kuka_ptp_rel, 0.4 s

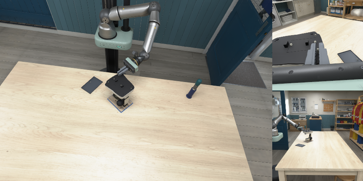R joints -91 69 -63 113 -39 37 -50, 527 168 983, 68 -71 -18, -72 -69 1, 6. Torso joints 537. Base. Camera 1221 251 1788, -57 4 -82, -7 99 9

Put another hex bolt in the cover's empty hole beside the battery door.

PTP_REL {A1 -0.06, A2 -0.23, A3 -0.14, A4 0.06, A5 -0.10, A6 0.05, A7 -0.14}
GRIP(0.0)
